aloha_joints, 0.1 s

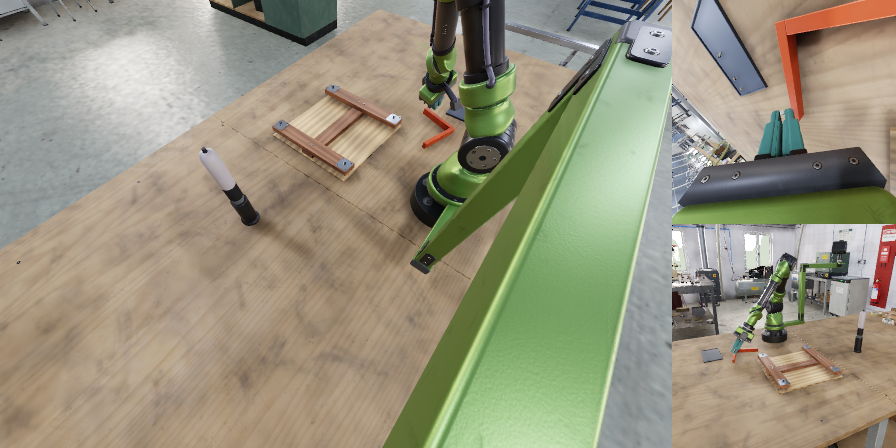R joints -11 29 -61 140 30 0 -54, 191 -307 57, 1 -57 -82, 28 79 -55, 6. Camera 19 449 527, 29 -37 -88, -79 -61 0
[-0.198, 0.515, -1.062, 2.443, 0.518, -0.003, -0.939, 0.07]

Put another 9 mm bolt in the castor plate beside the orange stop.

[-0.376, 0.561, -1.149, 2.421, 0.368, 0.122, -1.066, 0.00]
